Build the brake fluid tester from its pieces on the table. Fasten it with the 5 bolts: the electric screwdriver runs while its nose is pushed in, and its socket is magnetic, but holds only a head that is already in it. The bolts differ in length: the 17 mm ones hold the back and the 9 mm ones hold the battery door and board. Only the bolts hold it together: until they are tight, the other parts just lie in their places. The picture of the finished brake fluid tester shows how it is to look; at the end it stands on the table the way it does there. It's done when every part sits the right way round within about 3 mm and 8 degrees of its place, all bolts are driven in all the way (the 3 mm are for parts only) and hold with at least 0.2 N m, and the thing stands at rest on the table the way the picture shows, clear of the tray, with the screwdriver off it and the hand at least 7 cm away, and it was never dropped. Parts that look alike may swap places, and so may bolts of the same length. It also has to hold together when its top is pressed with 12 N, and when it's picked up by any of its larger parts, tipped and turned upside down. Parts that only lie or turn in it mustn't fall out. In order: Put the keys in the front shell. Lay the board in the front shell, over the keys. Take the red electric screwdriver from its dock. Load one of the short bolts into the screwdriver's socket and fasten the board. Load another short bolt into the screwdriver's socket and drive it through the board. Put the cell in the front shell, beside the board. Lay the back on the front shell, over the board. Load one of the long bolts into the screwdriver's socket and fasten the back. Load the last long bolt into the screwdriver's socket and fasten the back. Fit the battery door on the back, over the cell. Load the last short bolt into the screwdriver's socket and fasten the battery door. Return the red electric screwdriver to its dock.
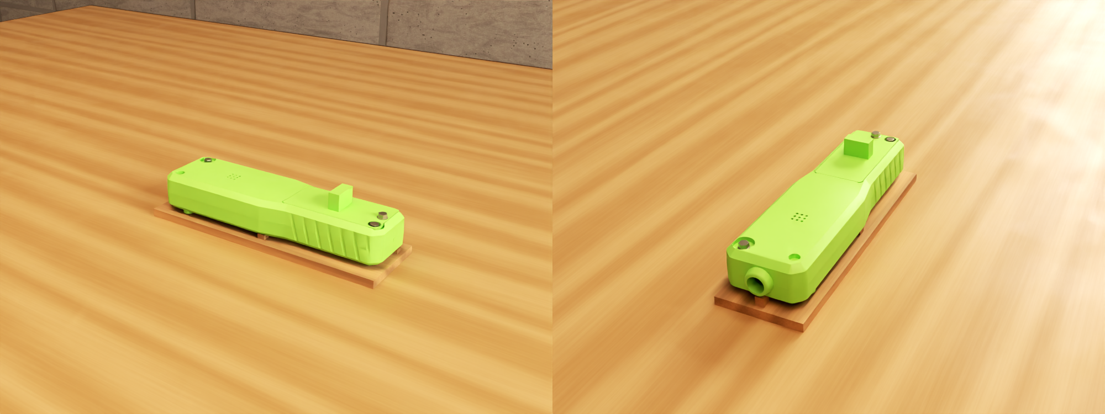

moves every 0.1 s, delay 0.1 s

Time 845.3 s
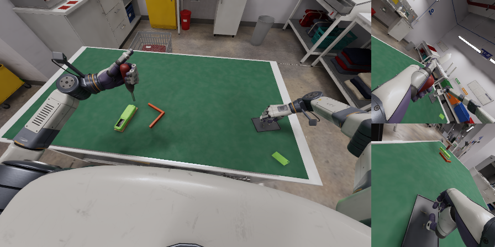C560 R618658344492600503401491510006t517532606i518562607m506544574r490540566l479539559e623572278 L460572340595499470470501405000t564403578i521464583m505470573r489471569l471455577e374594257 E509560

L499499500
hold
hold
L500499500
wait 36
R500502498500501500500
R500505497500503500500
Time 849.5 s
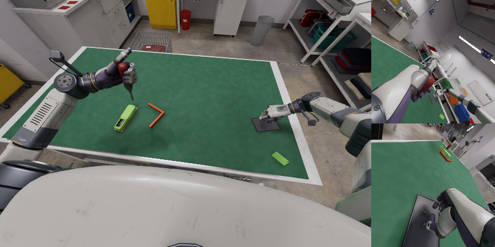C560 R618658344492600503401492511006t517532606i518562607m506544574r490540566l479539559e622572278 L459572340595499470470500405000t564403578i521464583m505470573r489471569l471455577e374594257 E509560

R500508494500505500500
R499511493500506500500
R500511494500505500500
R500510497
R499509499
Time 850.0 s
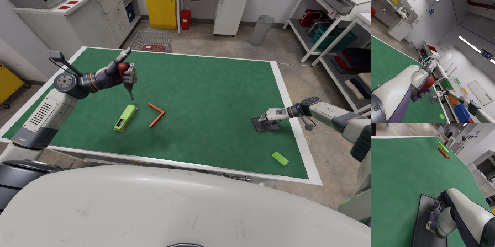C560 R617662341493600503402492518006t517532606i518562607m506544574r490540566l479539559e624573275 L459572340595499470470500405000t564403578i521464583m505470573r489471569l471455577e374594258 E509560

R499508500
R500505500
R500505500
Rt500499501
hold
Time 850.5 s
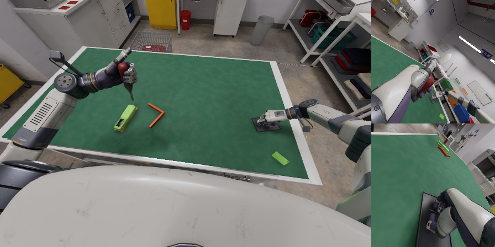C560 R618665341493600504402492519005t518533605i518562607m506544574r490540566l479539559e623576276 L459572340595499470470501405000t564403578i521464583m505470573r489471569l471455577e374594258 E509560

Rt500498502
hold
Rt500498503
hold
R500504500500500501500t500497503
R500503500t499497503
hold
Rt499497503
Rt499500503i500498500
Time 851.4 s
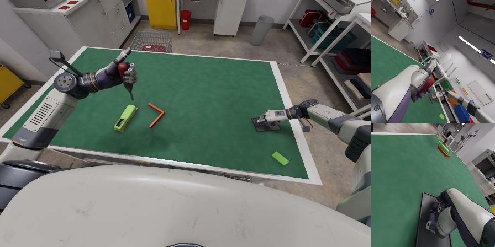C560 R618665341492600504402492519005t518532606i518562608m506544574r490540566l479539559e624575276 L459572340595499470470501405000t564403578i521464583m505470573r489471569l471455577e374594258 E509560

Rt500501500m500500499
Rt500504498i501496498m500500497r500501498l500500498
Rt500507497i501494497r500500497l501500497
Rm500500497
Rt499497502i499503502m500500502r500500502l500500502
Rt499496504i499503503
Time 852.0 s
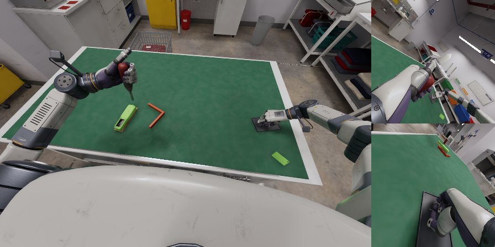C560 R617665341492600504402491519000t518539603i519555605m506544571r491540563l479539557e623576275 L459572340595499470470500405000t564403578i521464583m505470573r489471569l471455577e374594257 E509560

Rt500497502i500500501
Rt501501500i501496499m500500499r500500498l500500499
Rt501504498i501494497m500500497l501500497
Ri501495498m500500497r500500497
Ri500496499m500500497r500500497l501501497
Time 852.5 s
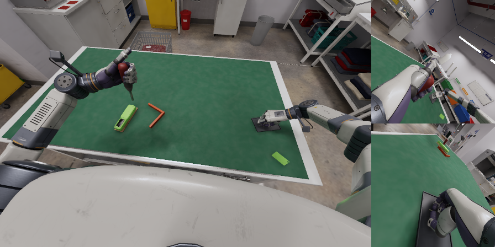C560 R617665341492600504402491519000t518540603i519554605m507544571r491540564l479539557e623576275 L459572340595499470470500405000t564403578i521464583m505470573r489471569l471455577e374594257 E509560

Rt500501501i500498501m500500497
Ri500498500m500500497r499500497l500500498
Ri500499500m500500497l499500498
Rt500502500m500500499r500501498
Rr500501500l500501500
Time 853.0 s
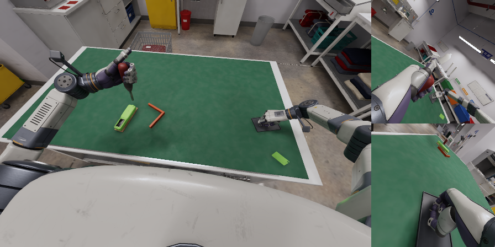C560 R617665341492600504402491519000t518539604i519553606m507544567r490540560l478540554e623576276 L459572340595499470470501405000t564403578i521464583m505470573r489471569l471455577e374594258 E509560

Ri500498500m500500501
Rl501500501
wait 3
R500501500
hold
R500500500
R501499500
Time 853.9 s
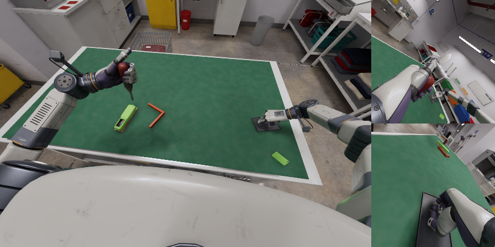C560 R617665341492600504402491519000t518539605i519553607m507544567r490541560l479540554e623576275 L459572340595499470470500405000t564403578i521464583m505470573r489471569l471455577e374594258 E509560

R501499500
R501497500t500503499i500497498
R500493499t501504499i501496498
R500490499m500500499r500501499l500500499
R500487499t500505498i501495497m500500498r500501498l500501499
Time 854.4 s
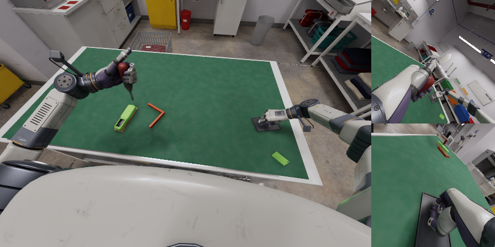C560 R617663341492600504402491519000t518540605i519553607m507544567r490541560l479540554e625574274 L459572340595499470470500405000t564403578i521464583m505470573r489471569l471455577e374594257 E509560

R500486500t500506497i501494496l500501498
R501488500t500507497i501493496m500501498r500501498
R500492500t501507496m500501498r500501498
Rm500501498l500501499
R500499500
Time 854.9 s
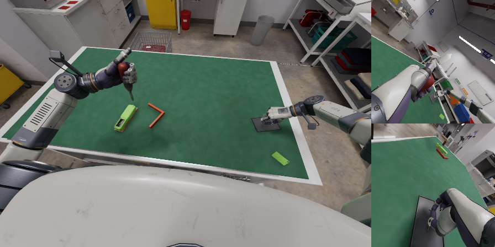C560 R617658341492600504402491519000t518540606i519553608m507545564r490543557l479541552e627570272 L459572340595499470470500405000t564403578i521464583m505470573r489471569l471455577e374594257 E509560

Rr500500499
Rm500500499
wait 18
R500498500
R499497499500499500500
R497494498500498500500
